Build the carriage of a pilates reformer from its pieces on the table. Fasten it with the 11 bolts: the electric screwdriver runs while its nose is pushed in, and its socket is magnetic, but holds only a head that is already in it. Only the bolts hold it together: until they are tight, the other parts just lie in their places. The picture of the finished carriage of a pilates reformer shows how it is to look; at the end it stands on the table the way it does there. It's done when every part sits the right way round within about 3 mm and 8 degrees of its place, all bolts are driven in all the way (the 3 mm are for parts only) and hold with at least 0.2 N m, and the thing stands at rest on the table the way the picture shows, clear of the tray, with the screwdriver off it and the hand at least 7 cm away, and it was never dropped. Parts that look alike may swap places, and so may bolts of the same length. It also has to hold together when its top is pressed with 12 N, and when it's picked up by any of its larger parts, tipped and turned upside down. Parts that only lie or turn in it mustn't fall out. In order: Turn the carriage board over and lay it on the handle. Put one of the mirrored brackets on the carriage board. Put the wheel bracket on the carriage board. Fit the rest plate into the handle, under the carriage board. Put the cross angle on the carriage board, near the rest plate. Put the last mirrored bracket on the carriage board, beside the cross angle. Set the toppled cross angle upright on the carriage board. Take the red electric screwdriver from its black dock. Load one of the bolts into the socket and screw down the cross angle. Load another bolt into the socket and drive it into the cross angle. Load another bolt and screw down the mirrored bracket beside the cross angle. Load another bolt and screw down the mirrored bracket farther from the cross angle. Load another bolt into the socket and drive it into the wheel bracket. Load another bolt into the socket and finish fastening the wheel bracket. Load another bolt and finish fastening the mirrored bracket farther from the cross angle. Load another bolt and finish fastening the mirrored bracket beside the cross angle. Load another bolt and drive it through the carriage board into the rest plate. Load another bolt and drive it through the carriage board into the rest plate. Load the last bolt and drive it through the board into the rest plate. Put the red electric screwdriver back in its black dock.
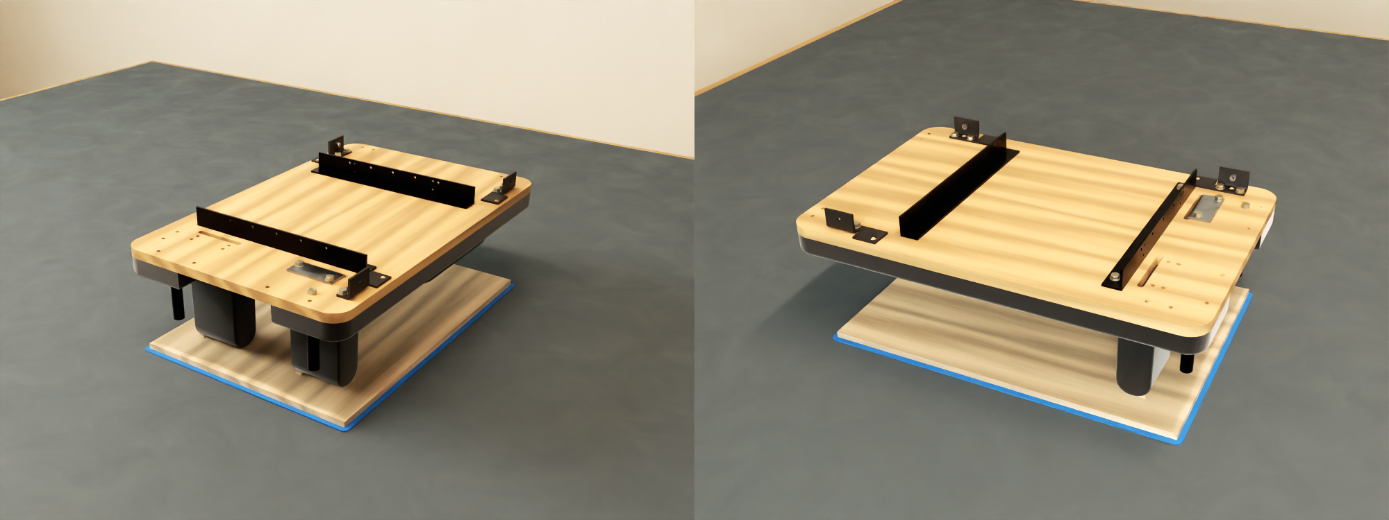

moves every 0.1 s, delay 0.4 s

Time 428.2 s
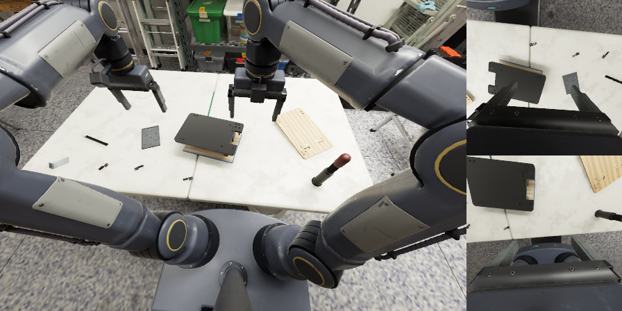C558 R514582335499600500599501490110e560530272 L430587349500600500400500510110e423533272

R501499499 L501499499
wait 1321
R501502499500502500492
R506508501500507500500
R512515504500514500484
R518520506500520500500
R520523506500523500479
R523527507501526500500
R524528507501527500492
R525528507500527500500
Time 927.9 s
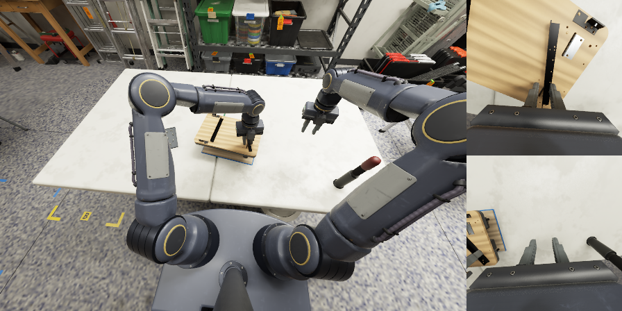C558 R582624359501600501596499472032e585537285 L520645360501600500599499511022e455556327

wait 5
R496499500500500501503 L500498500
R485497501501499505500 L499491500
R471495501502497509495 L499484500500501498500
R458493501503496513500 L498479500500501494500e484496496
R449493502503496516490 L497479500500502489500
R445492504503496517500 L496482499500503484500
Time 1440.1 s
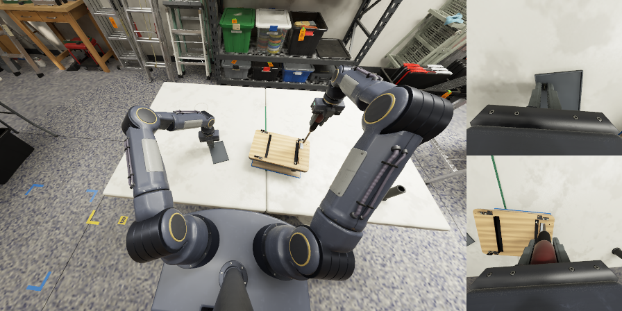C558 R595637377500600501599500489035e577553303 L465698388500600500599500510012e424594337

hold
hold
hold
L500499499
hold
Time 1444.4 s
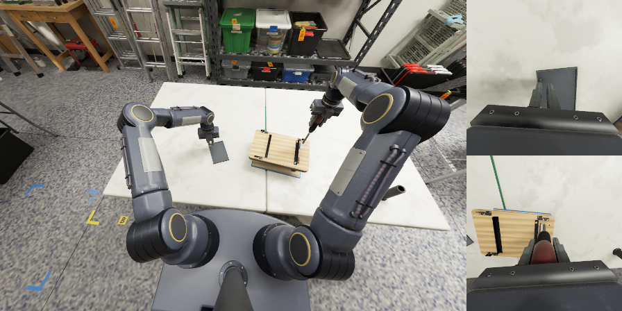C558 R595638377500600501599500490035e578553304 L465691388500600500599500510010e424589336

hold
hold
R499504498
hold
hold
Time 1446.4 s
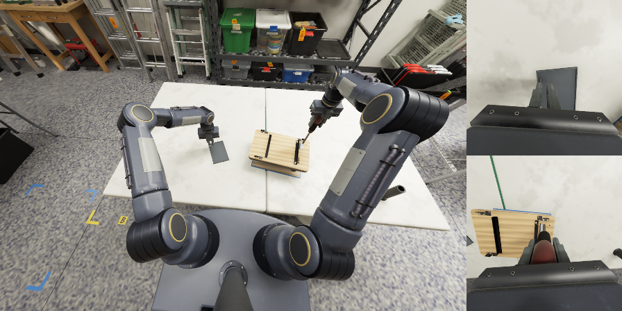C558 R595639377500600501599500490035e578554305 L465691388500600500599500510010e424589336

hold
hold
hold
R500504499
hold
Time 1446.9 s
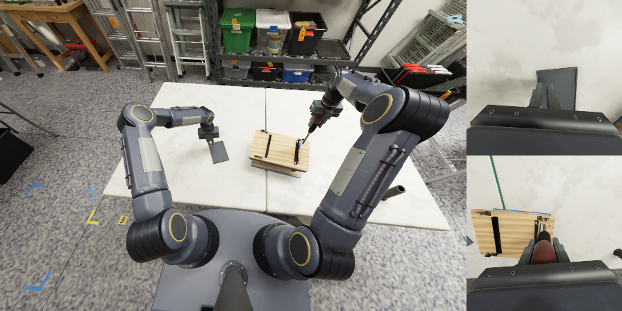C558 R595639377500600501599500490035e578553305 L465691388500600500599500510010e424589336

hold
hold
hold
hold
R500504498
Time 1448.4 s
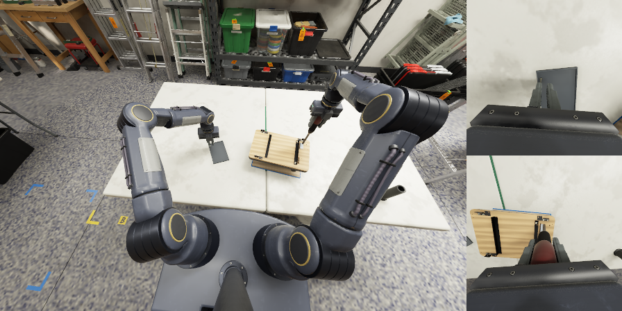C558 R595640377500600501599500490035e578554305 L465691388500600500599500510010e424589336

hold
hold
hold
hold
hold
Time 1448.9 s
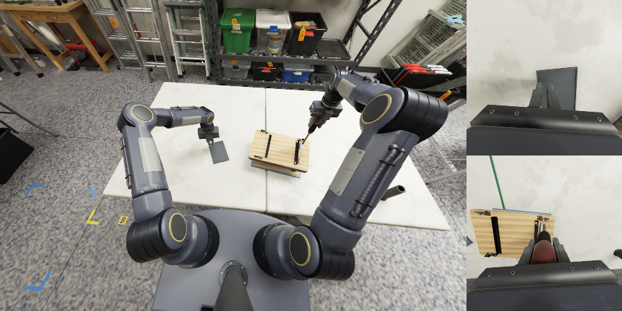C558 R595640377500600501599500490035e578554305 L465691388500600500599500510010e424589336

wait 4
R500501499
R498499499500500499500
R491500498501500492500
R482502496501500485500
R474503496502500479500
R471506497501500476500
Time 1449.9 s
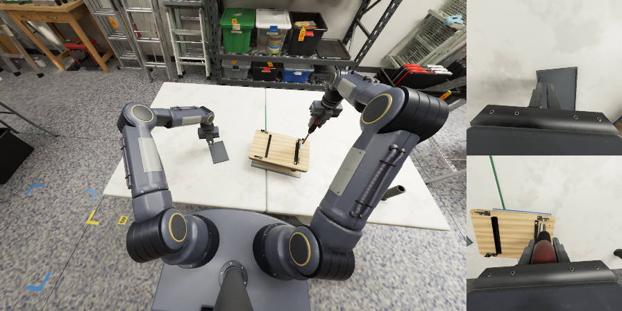C558 R595640377500600501599500490035e578554305 L465691388500600500599500510010e424589336

R471509498501500476500
R476510498501500479500
R484506498501500487500
R493501498501500495500
R500493498501500501500
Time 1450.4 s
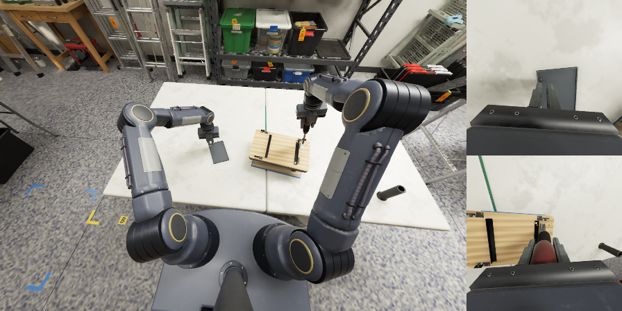C558 R585640376529596503595471489035e562549305 L465691388500600500599500510010e424589336

R503485498500500504500
R505483498499500506500
R502486498499500507500
R495488497500500508500
R484488495500500509500
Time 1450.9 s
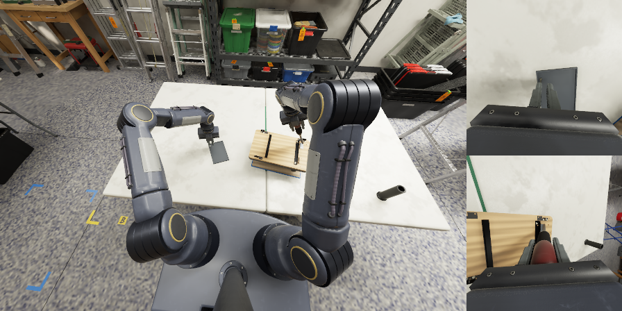C558 R577642376549587504587452488035e548549306 L465691388500600500599500510010e424589336

R469490492500500508500
R457492491499500507500
R449494490499500508500
R448494491500500508500
R447493491500500508500
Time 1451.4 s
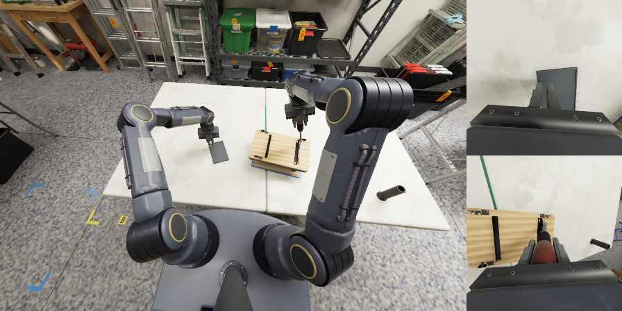C558 R577636375538593503592463489035e555546302 L465691388500600500599500510010e423589336

R448493492499500507500
R447494492499500507500
R449494491500500507500
R449494491500500508500
R448495491500500508500
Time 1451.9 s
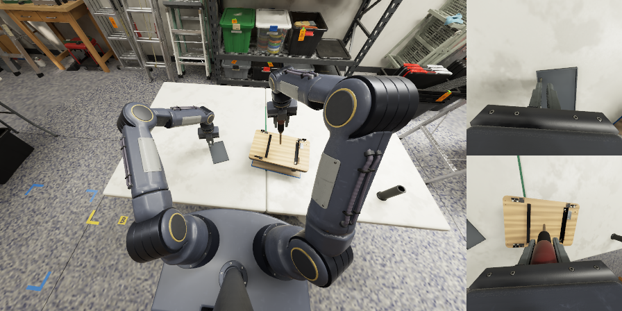C558 R550632371523597502597478489035e550543298 L465691388500600500599500510010e424589336

R449495492500500507500
R451495492500500507500
R458495491499500506500
R466495491500500505500
R481497494500500503500
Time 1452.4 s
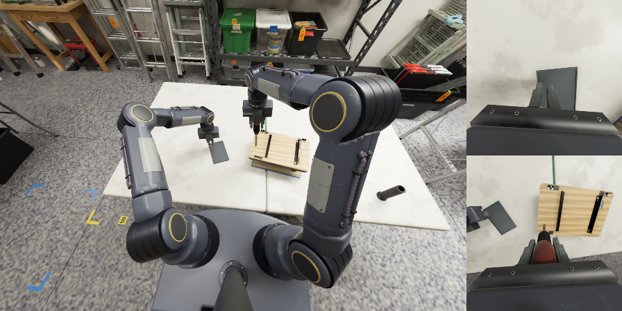C558 R522630367509600501599491489035e544543298 L465691388500600500599500510010e424589336

hold
hold
R502498499
hold
hold
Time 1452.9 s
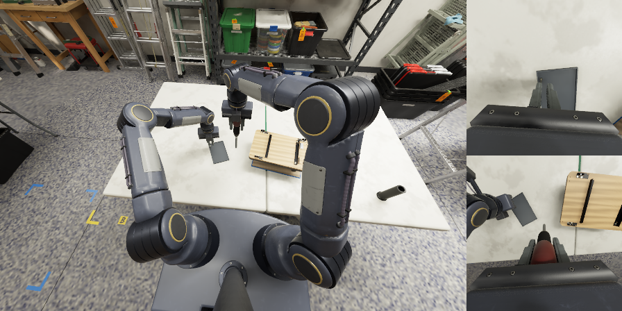C558 R502628363500600501599500489035e538543298 L465691388500600500599500510010e424589336

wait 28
L501498499500500500503
L501492496
L501484493501500500496
L502477490
L503473489500500500500
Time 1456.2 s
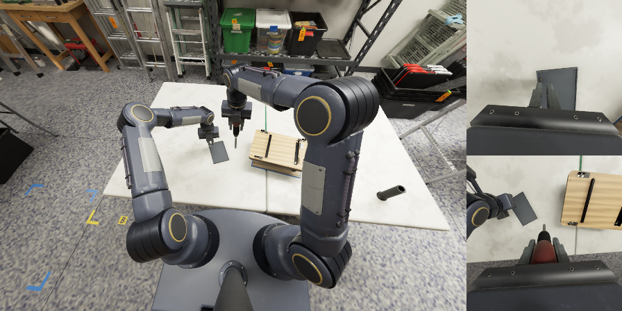C558 R502628363500600500599500489035e538544298 L465691388500600500599500510010e424589336

L503474490
L502477491
L501486494
L501494497
hold
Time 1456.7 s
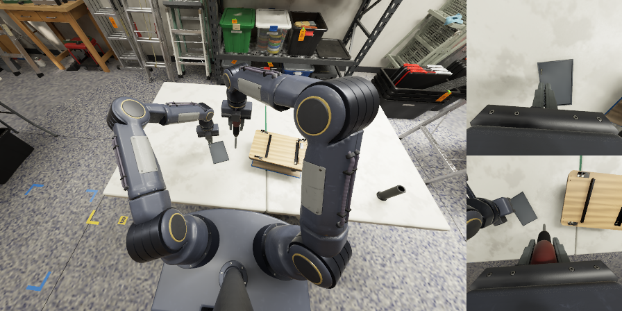C558 R502628363500600500599500489035e538544298 L466682384500600501599500510002e422582333

L500499499
hold
hold
hold
hold
hold
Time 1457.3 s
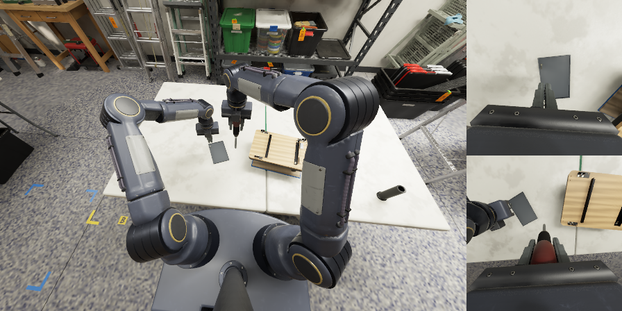C558 R502628363500600500599500489035e538544298 L466676382500600500599500510002e422578331

hold
hold
hold
L501499499
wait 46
L500501500500500500506
L498509502
L496518505500499500510
L496525508
L496526509500499500500
L496525509
L496520508501499501500
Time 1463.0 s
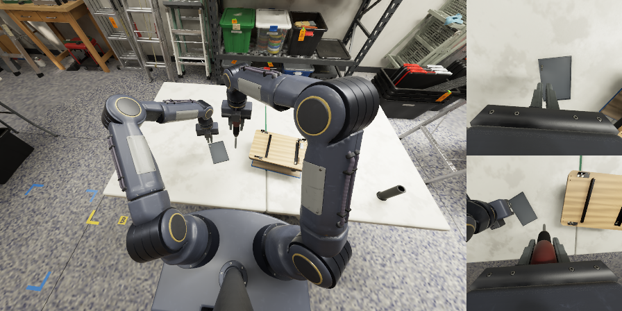C558 R502628363500600500599500489035e538544298 L466679383500600500599500510012e422579332

L499511504
hold
L500499499500500500500
L500499499
hold
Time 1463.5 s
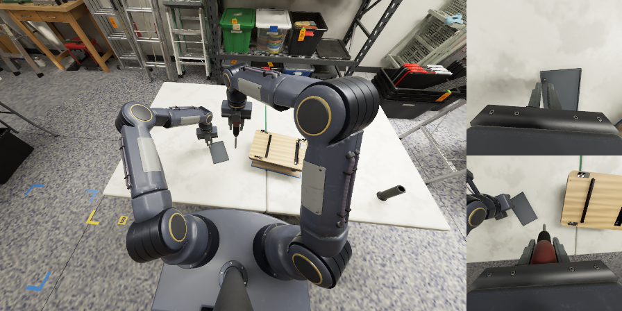C558 R502628363500600500599500489035e538544298 L463692388499600500599501512012e423589336

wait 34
L501501499
L501505498
L500509498500499500500
L500510499
L501509500
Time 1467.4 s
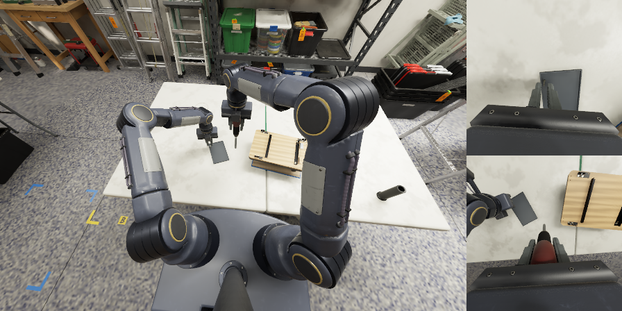C558 R502628363500600500599500489035e538544298 L463692388499600500599500512012e424589336

L501507500
L501504499e498507501
hold
hold
hold
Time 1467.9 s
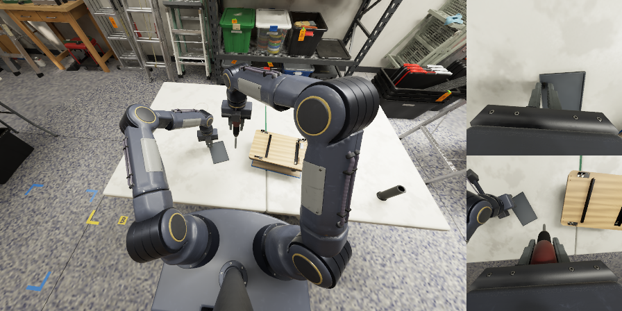C558 R502628363500600500599500489035e538544298 L463696388500600500599500513012e424592337

L500499499500500500488
hold
hold
L501499499
hold
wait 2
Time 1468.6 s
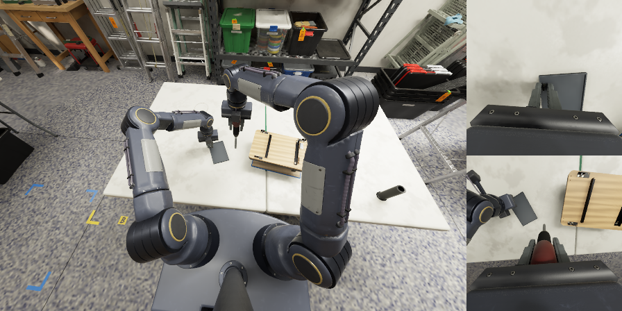C558 R502629363500600500599500489035e538544298 L463698388500600500599500513012e424594337

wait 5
L502499499
L505499500
L507499501
L507499502
L507498502
L506498501500500500514
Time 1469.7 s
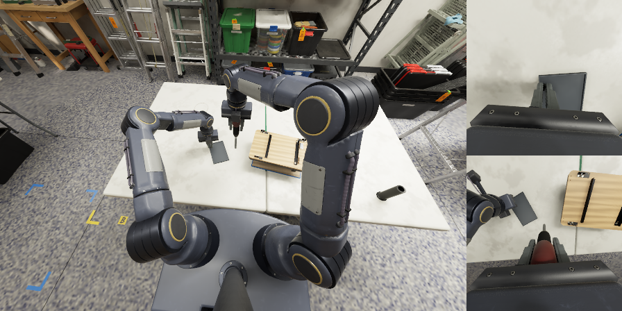C558 R502628363500600500599500489035e538544298 L463698388500600500599500513006e424594337

L504499500500500500504
hold
L500500497
L500500494
L500500494
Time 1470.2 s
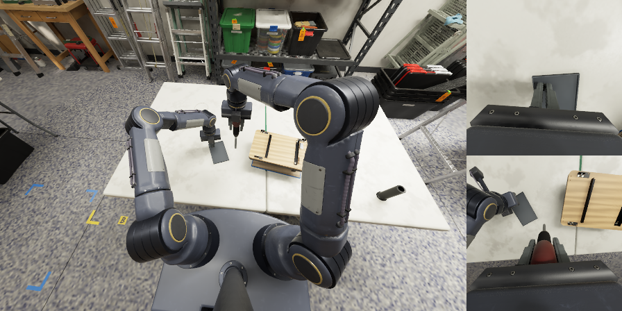C558 R502628363500600500599500489035e538544298 L467698389500600500599500513006e426595338

L501501495
L501501497
L501501497
L501500498501500500490
hold
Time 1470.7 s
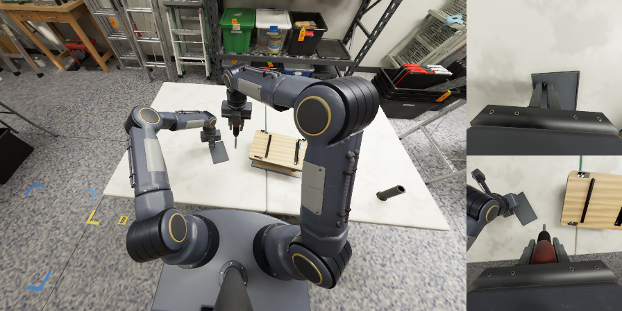C558 R502628363500600500599500489035e538544298 L467698388500600500599500513010e426594338

L500499499500500500500
L500499499
hold
hold
hold
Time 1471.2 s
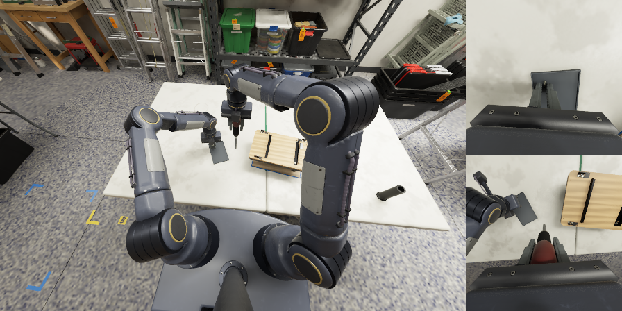C558 R502628363500600500599500489035e538544298 L467699387500600501599500513010e426594338

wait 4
L501497499
L500490498499498500500
L501483497498495499500
L502478496496489498500
L503476493493481496500
L503475492490474495500
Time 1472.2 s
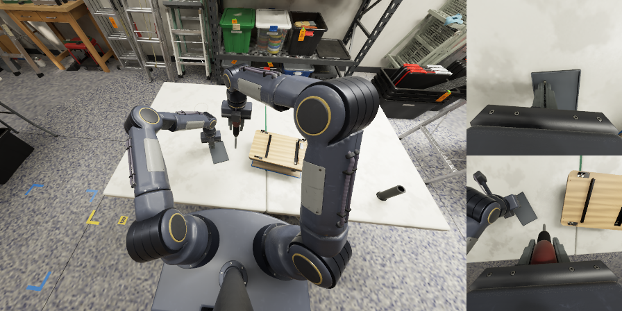C558 R502629363500600500599500489035e538544298 L467698387500600500599500513002e426594338

L503477491488470495500
L506479490487468495500
L508481490486467495500
L509482489484466496500
L510484489483467497500
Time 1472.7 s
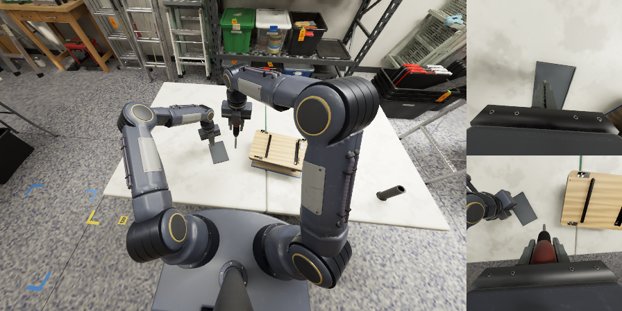C558 R502628363500600500599500489035e538544298 L468689385505600493594498535002e424589336

L511486489483468497500
L513487489482468498500
L514488490481468499500e496506500
L514490490481470500500
L513492490479470500500
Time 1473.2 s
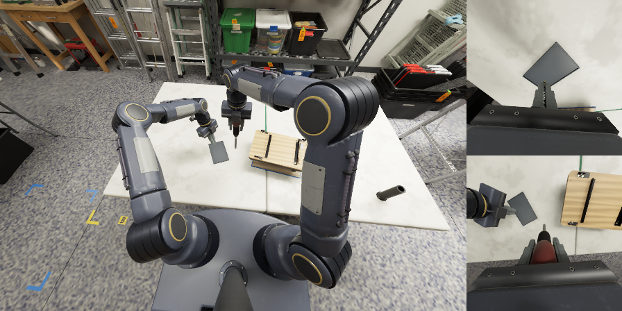C558 R502628363500600500599500489035e538544298 L472678380525593474553510584002e422587335

L512493491478471500500
L511493491477471501500
L512492491477471501500
L513492491476472501500
L513493491475474502500
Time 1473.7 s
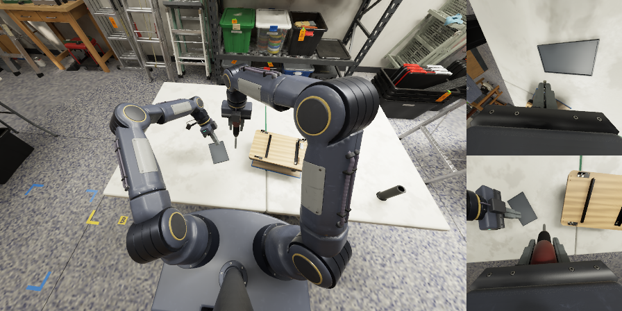C558 R502628363500600500599500489035e538544298 L479673375545581463500541591002e420589334

L513493491473474502500
L512493492473475501500
L511493492472476501500
L512494492471477502500
L512496493472478502500
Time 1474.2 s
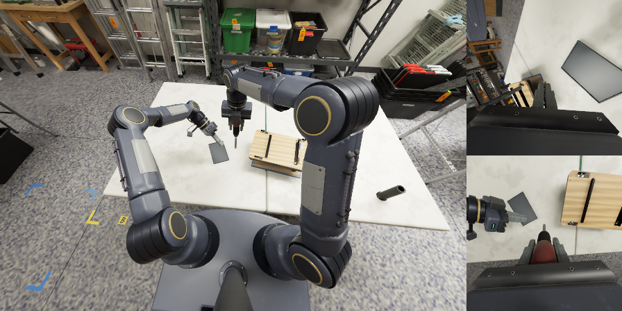C558 R502628363500600500599500489035e538544298 L485669370564565459459574554002e417590334

L512497493471479501500
L512498493470479500500
L512499494469480500500
L511500493469481500500
L511501492468482500500
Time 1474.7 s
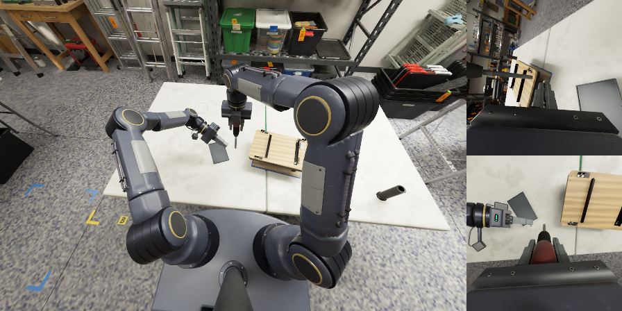C558 R502628363500600500599500489035e538544298 L490666367578549461446584496002e415592333

L510502493468483499500
L510504493468484498500
L509506494468485498500
L509506495470486498500
L508505495474488498500
